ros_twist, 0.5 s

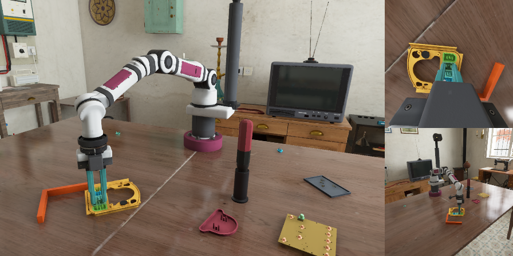R 549 -101 28, 1 0 -100, 71 -70 0, 16. Camera 1018 343 416, -89 -34 -30, -37 93 2

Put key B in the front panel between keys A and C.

twist: {linear: {x: -0.001, y: -0.001, z: -0.005}, angular: {x: 0.00, y: 0.02, z: 0.00}}
gripper: {position: 0.031}
